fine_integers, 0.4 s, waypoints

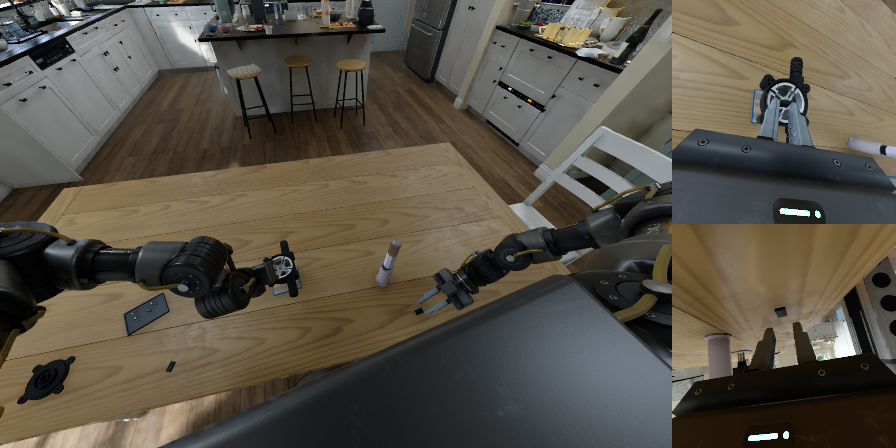R 244 -362 798, -4 74 -67, -100 -5 0, 26. L 468 52 917, 59 -31 -74, -17 -95 27, 14. Base. Camera 121 -27 1486, 59 -22 -78, -35 -94 0
24352,-36209,79834,-17709,16891,7953,2550,46818,5154,91672,26694,-996,9301,1375,0,0,0

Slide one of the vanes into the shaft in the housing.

24358,-36203,79847,-17709,16892,7948,2550,47198,1807,91577,26557,-7346,10098,26,-1,0,-1
